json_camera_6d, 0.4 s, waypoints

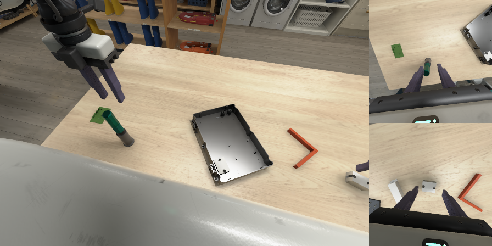R 643 176 462, -1 54 84, -81 -50 31, 80. L -217 -82 415, 0 54 84, 97 20 -13, 46. Base. Camera 567, 0 -54 -84
{"right": {"position": [0.643, 0.176, 0.462], "rotation": [-0.591, 0.676, -0.440, -0.807, -0.500, 0.315], "gripper": 0.080}, "left": {"position": [-0.217, -0.082, 0.415], "rotation": [0.241, -0.817, 0.524, 0.971, 0.201, -0.132], "gripper": 0.046}, "base": [0.000, 0.000, 0.000]}

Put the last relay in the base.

{"right": {"position": [0.650, 0.180, 0.460], "rotation": [-0.591, 0.678, -0.438, -0.807, -0.497, 0.319], "gripper": 0.080}, "left": {"position": [-0.217, -0.082, 0.415], "rotation": [0.229, -0.819, 0.526, 0.974, 0.193, -0.123], "gripper": 0.046}, "base": [0.000, 0.000, 0.000]}
